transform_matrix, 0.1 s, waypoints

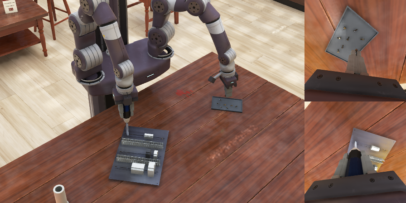R 305 -143 140, 1 0 -100, 25 97 1, 33. L 350 396 49, 5 16 -99, -96 29 0, 2. Base. Camera 1397 -709 1218, -65 41 -64, 53 85 1
right matrix: -0.967 0.253 0.010 0.305 0.253 0.967 0.003 -0.143 -0.009 0.005 -1.000 0.140; gripper: 0.033
left matrix: -0.289 -0.956 0.053 0.350 -0.943 0.294 0.158 0.396 -0.166 -0.005 -0.986 0.049; gripper: 0.002
base: 0.000 0.000 0.000

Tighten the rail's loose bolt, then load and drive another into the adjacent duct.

right matrix: -0.966 0.259 0.006 0.305 0.259 0.966 0.002 -0.143 -0.005 0.003 -1.000 0.139; gripper: 0.000
left matrix: -0.281 -0.958 0.054 0.350 -0.946 0.286 0.154 0.396 -0.163 -0.008 -0.987 0.048; gripper: 0.000
base: 0.000 0.001 -0.001
